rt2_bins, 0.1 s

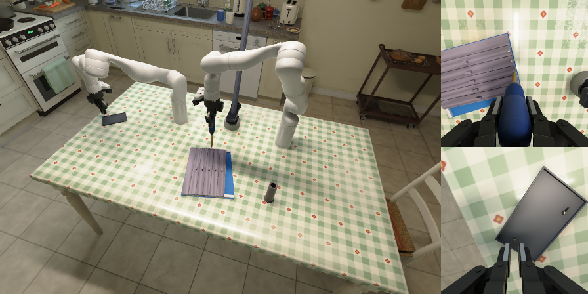R 209 -782 830, 0 0 -100, 29 96 0, 11. L 258 -53 978, -1 0 -100, -100 0 1, 33. Camera 1116 223 1705, -68 -18 -71, -29 96 4

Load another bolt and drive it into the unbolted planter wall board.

0 128 128 128 128 128 128 222 128 128 127 128 128 128 254
